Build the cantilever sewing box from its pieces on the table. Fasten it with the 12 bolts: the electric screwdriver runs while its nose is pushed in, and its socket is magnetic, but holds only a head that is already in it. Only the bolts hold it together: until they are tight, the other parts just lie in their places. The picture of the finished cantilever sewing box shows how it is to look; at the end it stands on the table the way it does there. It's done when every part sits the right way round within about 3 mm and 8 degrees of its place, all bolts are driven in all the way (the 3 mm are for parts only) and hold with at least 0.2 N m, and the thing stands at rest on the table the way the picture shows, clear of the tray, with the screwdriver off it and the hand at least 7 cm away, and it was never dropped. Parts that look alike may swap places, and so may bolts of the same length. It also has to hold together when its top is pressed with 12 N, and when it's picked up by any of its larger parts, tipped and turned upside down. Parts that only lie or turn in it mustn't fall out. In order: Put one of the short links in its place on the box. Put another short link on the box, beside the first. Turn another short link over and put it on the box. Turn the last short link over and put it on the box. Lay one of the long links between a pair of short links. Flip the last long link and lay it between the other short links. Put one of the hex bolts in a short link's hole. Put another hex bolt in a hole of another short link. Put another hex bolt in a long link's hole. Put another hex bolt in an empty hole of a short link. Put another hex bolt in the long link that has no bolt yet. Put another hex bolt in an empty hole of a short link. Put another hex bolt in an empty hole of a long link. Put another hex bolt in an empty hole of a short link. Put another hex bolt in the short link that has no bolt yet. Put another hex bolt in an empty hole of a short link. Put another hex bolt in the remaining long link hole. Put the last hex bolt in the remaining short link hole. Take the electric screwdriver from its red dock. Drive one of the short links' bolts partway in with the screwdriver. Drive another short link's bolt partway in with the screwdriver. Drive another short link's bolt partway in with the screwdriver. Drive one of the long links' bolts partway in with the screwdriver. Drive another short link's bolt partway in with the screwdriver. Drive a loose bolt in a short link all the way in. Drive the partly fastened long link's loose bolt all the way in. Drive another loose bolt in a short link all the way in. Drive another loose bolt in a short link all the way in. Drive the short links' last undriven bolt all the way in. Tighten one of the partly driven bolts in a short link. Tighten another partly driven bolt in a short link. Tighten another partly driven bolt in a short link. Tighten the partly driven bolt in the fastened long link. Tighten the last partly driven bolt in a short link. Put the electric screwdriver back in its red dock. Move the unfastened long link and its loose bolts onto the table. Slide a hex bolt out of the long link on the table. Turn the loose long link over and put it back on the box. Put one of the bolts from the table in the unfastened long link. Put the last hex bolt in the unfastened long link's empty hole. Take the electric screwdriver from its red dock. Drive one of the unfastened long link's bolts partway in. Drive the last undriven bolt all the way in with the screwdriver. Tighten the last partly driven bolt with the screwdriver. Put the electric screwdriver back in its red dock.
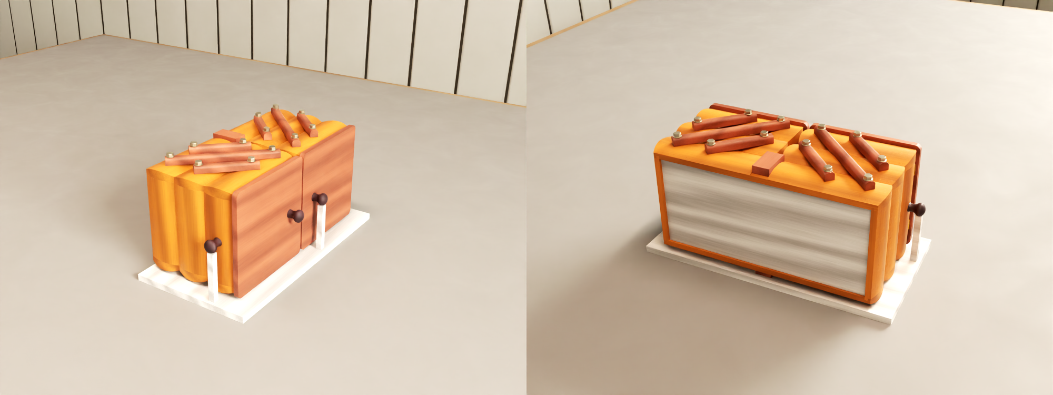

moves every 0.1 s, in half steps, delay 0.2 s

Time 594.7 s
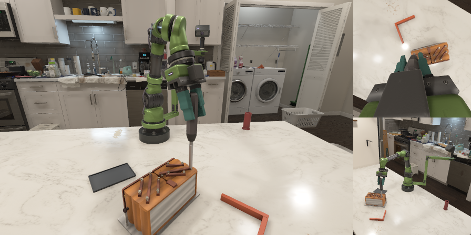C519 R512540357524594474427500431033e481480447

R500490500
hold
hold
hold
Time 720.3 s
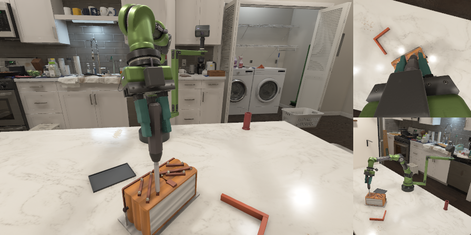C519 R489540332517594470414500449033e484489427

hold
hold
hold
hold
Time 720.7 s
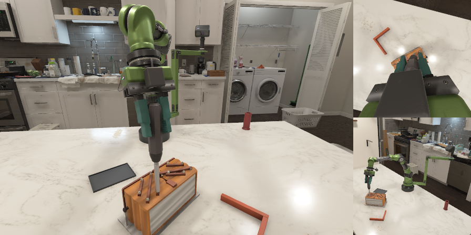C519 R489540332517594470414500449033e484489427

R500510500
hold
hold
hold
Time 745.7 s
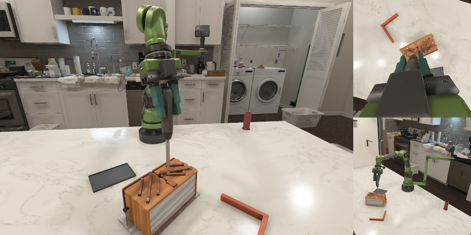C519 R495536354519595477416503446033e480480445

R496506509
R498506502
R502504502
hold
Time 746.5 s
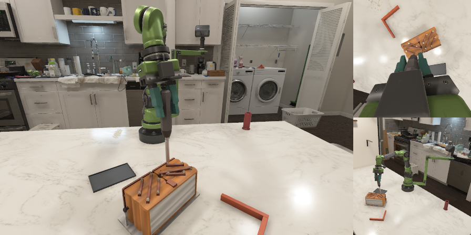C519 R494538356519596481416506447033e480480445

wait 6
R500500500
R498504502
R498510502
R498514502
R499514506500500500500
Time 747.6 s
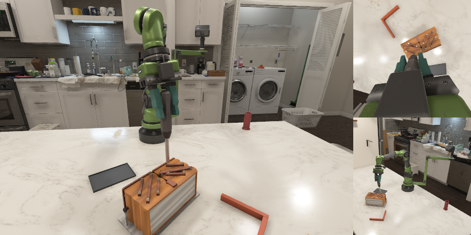C519 R494539356520596480416506447033e480480446

R502510510498500500500
R504508511494500503500
R505508515492500501500
R503504516490500502500
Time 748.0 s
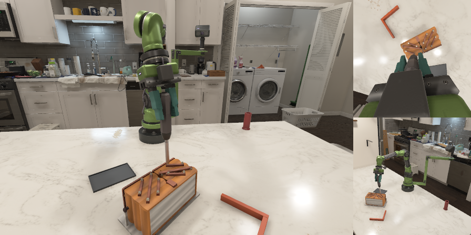C519 R494540358519596478416505446033e478479448

R501498516490500502500
R500496512
hold
R500500502500500502500
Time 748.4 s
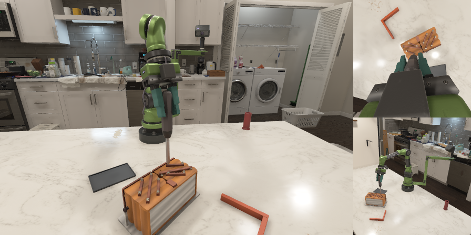C519 R494539361518594472416501446033e476477454

hold
R500500500
hold
hold
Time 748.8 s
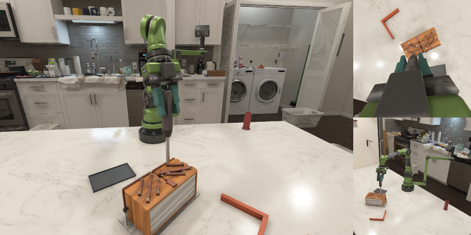C519 R494539361518594470416500446033e475477455

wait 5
R500500502
hold
R498500500
hold
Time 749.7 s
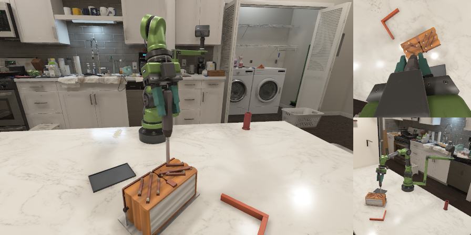C519 R494539361518594470415499447033e475477455

R500502498502502502500
hold
R502500500500502500500
R502500502500502500500
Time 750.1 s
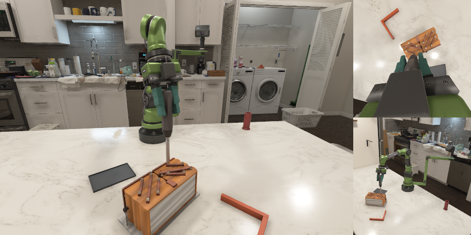C519 R494539361518594471415500447033e475477455

R501500504
R499500504
R496502501502502500500
R496502499
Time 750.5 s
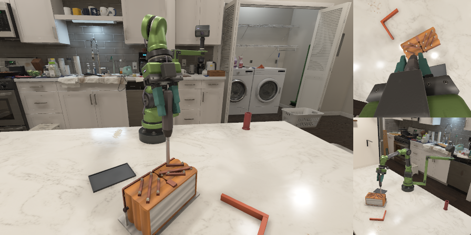C519 R494539361518594470415499448033e475477455

R497502496
R500504498500502502500
R502506500
R502508502
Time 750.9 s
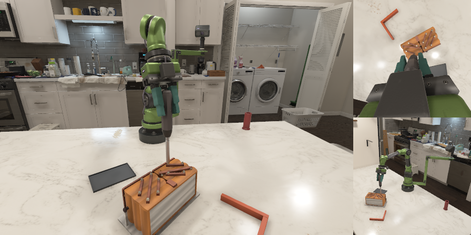C519 R494539361518594471414500449033e475477455

R502512500
R500512502500502500500
hold
hold
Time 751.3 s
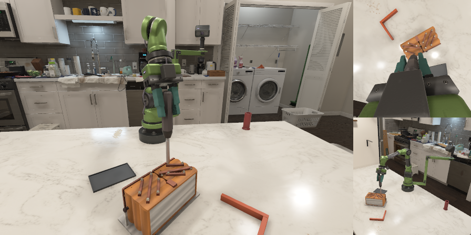C519 R494540361517594470414500450033e475477455

R500508500
hold
R500508498
hold
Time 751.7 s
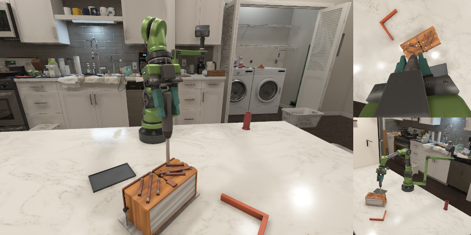C519 R494540361517594470413500450033e475477455

R502508500
R502508502
hold
hold
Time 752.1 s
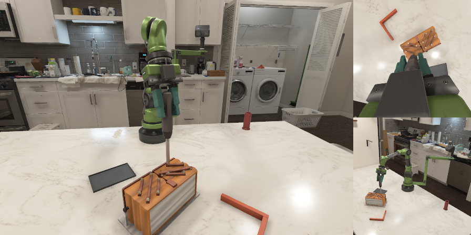C519 R494540361517594470413500450033e475477455

R500508500
hold
hold
hold
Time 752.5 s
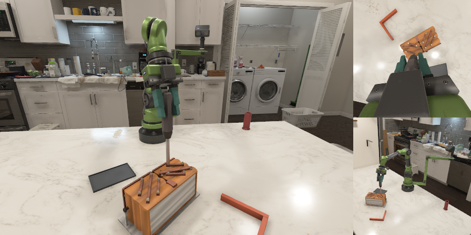C519 R494540361517594470413500450033e475477455

hold
R502510500
hold
hold
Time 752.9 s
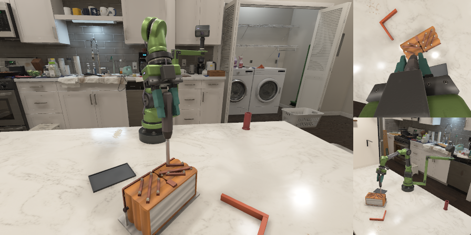C519 R494540361517594470413500450033e475477455

hold
hold
hold
hold
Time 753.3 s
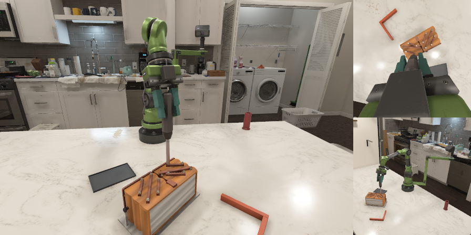C519 R494541361517594470413500450033e475477455

hold
R500508500
hold
hold
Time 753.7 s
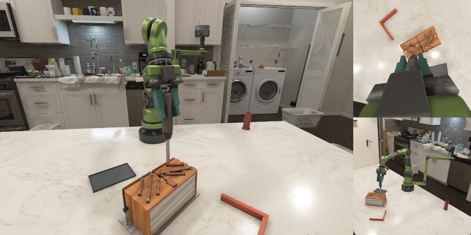C519 R494541361517594470413500450033e475477455

hold
hold
hold
hold
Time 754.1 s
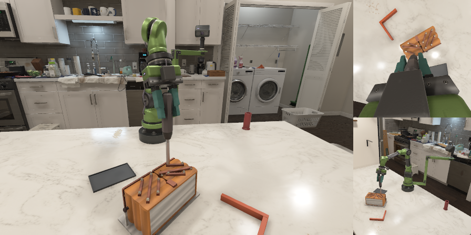C519 R494541361517594470413500450033e475477455

hold
hold
hold
R500508500
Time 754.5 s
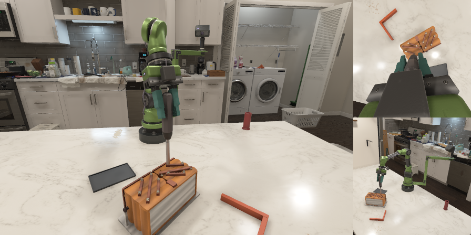C519 R494541361517594470413500450033e475477455

hold
hold
hold
R500508500
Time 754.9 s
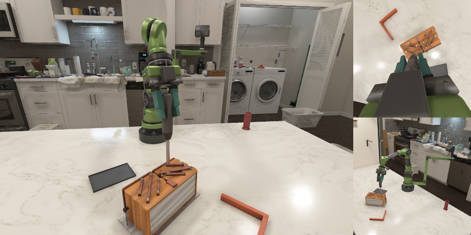C519 R494541361517594470414500450033e475477455

hold
hold
hold
hold
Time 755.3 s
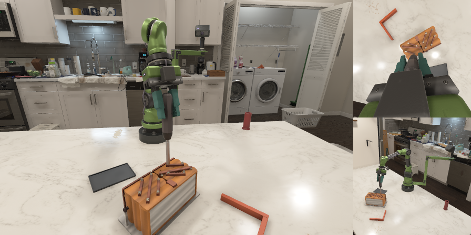C519 R494541361517594470413500450033e475477455

hold
hold
R502508500
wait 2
R500504500
R500498500
R500498500500496500500
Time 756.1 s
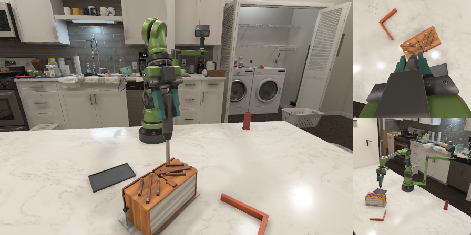C519 R494541361517594470413500450033e475477455

R502500502500492500500
R502496502500492502500
R502490500
R500488500
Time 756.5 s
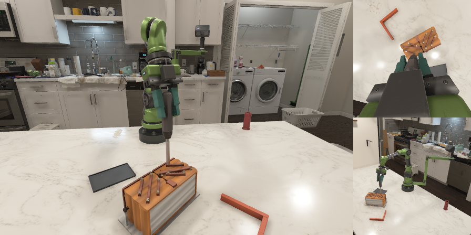C519 R494540361518594470415500447033e475477455

hold
R500494500
hold
hold
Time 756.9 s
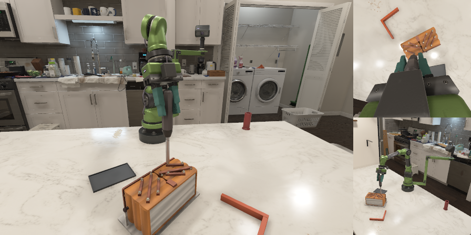C519 R495539361517594471416499446033e475477455

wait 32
R500496500
R500490500
R509484502
R523482502
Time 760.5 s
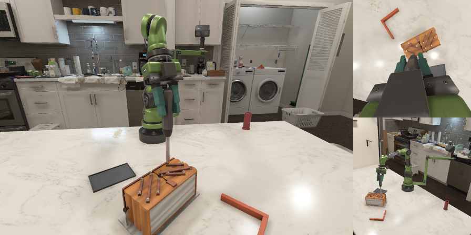C519 R495539361518594471416499446033e475477455

R539488503
R549496503
R543504502
R525508502
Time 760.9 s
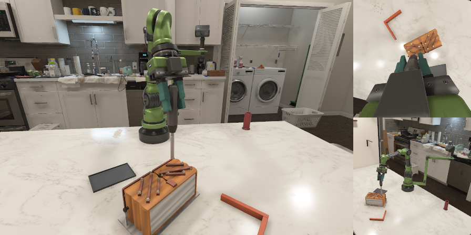C519 R499536361517594471416499446033e476477455

R508508501
R502506502
R498504500502500500500
R498504500
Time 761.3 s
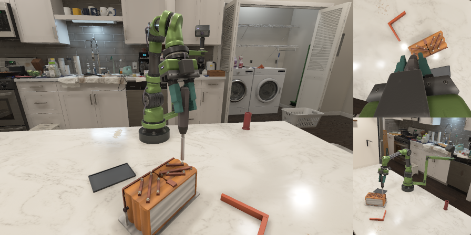C519 R506537362517594471416499446033e477477454

R498506498
R500508500
R502506500500502500500
R502508500
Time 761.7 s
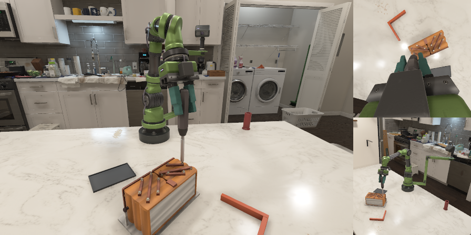C519 R505539362518594472416500446033e478478453

hold
R501508504500502500500
R499506504
R496506503
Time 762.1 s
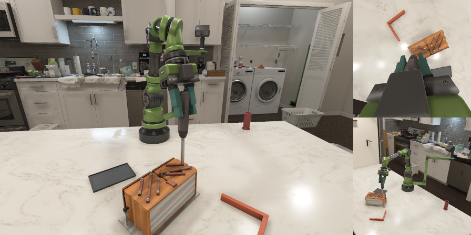C519 R506540361517594471415499447033e478478453

R496506501502502500500
R498506498
R500510498
R500512500
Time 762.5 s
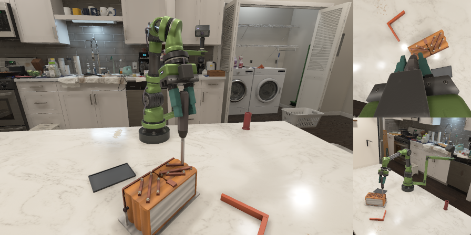C519 R505540362518594470414500448033e478477454

R500512502500502500500
hold
hold
R500510500500502502500
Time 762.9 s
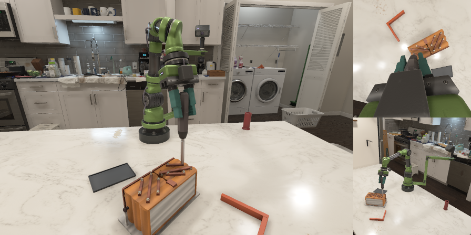C519 R505541362517594470414500449033e478477454

hold
hold
hold
hold
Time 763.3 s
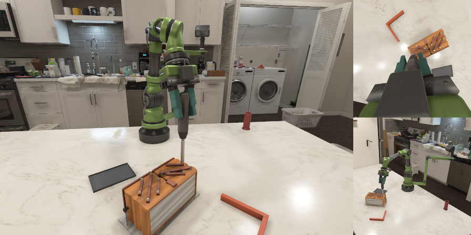C519 R505541362516594470414499450033e478477454

hold
hold
hold
hold
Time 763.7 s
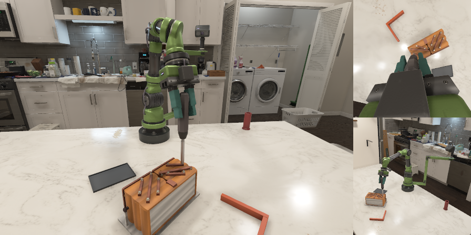C519 R505541362517594470414499450033e478477454

hold
R498510500
hold
hold
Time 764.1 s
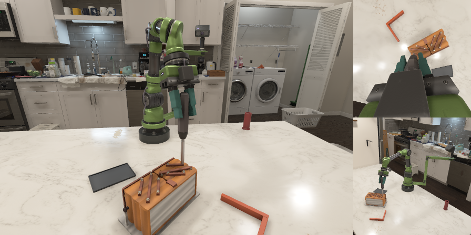C519 R505541362517594470414499450033e478477454

hold
hold
hold
hold
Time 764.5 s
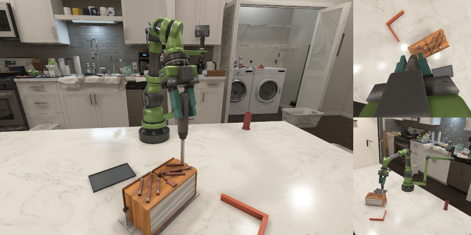C519 R505541362517594470414499450033e478477454

hold
hold
hold
hold
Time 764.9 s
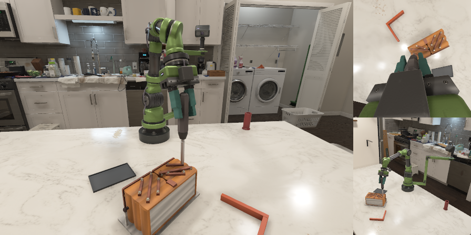C519 R505541362517594470414499450033e478477454

R498510498
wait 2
R498508500
R498504500
R498498500
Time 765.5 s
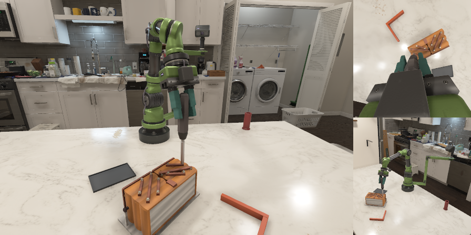C519 R505541362517594470414500450033e478478454

R498498500500496500500
R500500500500492500500
R500496500
R500490502500498502500
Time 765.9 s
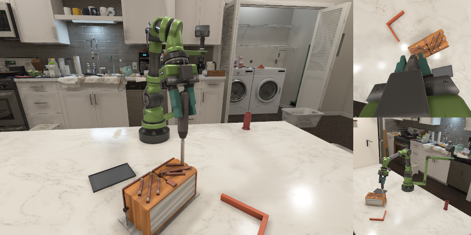C519 R505540362517594470414500449033e477477454

R500488502
R500490500
hold
hold
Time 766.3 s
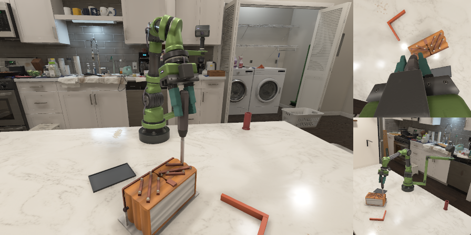C519 R505539362517594471416499447033e477477454

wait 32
R500496500
R500492500
R499486496
R499482486
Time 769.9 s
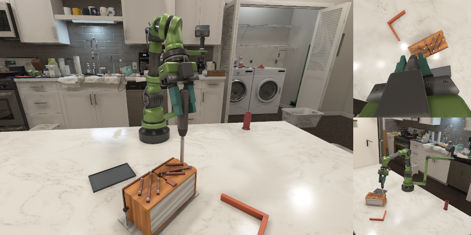C519 R505539362517594471415499447033e477477454

R499484474
R501492459
R501500453
R502508465
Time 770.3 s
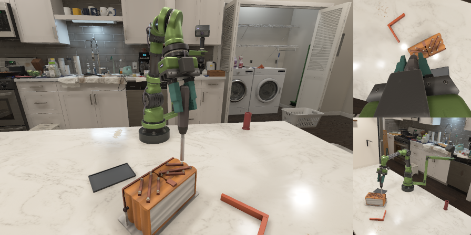C519 R505536358517594471415499447033e479478451

R501508484
R501506494
R500504500
R500504502
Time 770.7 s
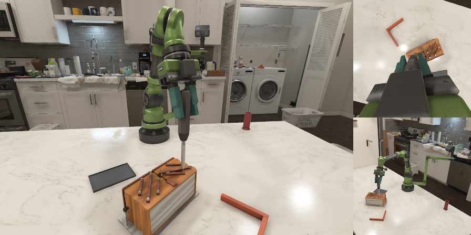C519 R506537351517594471416499447033e483481445

R500504500
R500506500
R500506500
R502506500502502500500
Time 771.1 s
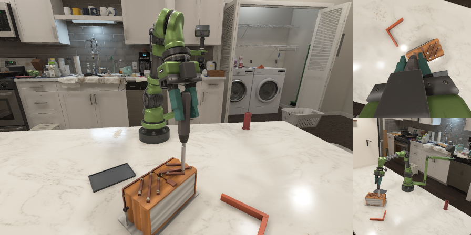C519 R506539351517594471415499447033e483481445

R502508498
R502508500
R500508502
R498508502500502498500
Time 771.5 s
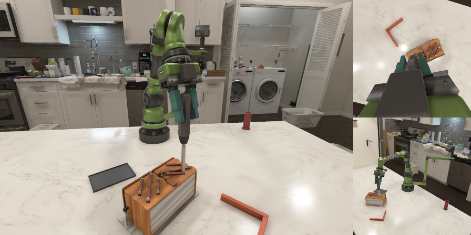C519 R506539351517594472415499447033e483481444

R498508500
R500508498500502500500
R499510496
R500512500
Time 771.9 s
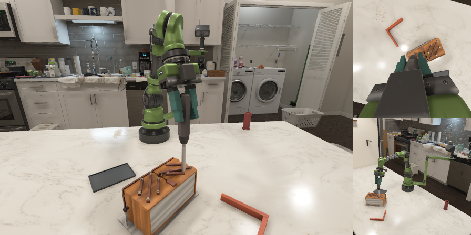C519 R506539351518594471414500448033e483481444

R500512500500502502500
hold
hold
R498510502500502500500
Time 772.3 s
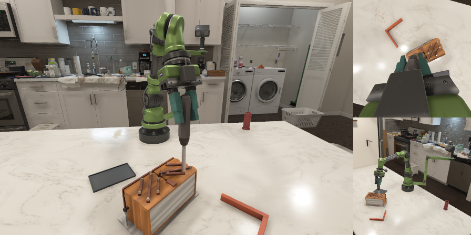C519 R506540351517594471414500449033e483481444

hold
hold
R500510500
hold
